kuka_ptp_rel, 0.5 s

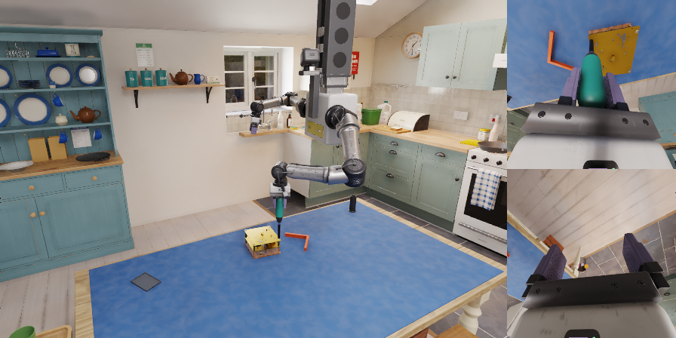R joints 73 102 -78 128 84 -76 37, 330 -499 453, 17 -3 -98, -17 -99 0, 94. L joints 27 58 -40 106 61 -90 107, 444 379 268, 0 0 -100, 96 -30 0, 36. Torso joints 697. Base. Camera 944 1712 912, -25 -92 -31, -96 27 -1

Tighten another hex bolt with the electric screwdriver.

R: PTP_REL {A1 0.01, A2 0.05, A3 0.02, A4 0.01, A5 0.03, A6 -0.04, A7 -0.04}
L: PTP_REL {A1 -0.29, A2 -0.21, A3 -0.17, A4 -0.49, A5 -0.35, A6 0.50, A7 -0.25}
L: GRIP(0.0)
